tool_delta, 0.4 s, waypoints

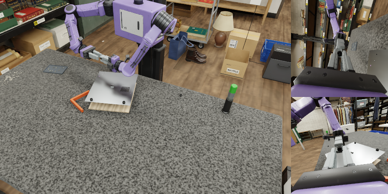R -286 725 1234, 80 1 -60, -60 -1 -80, 23. L -256 724 1212, -81 0 59, 0 100 0, 15. Base. Camera 919, 1 65 76, 100 -1 0

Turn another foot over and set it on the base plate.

R501501515500500500500 L500500500500500500494 B500500500
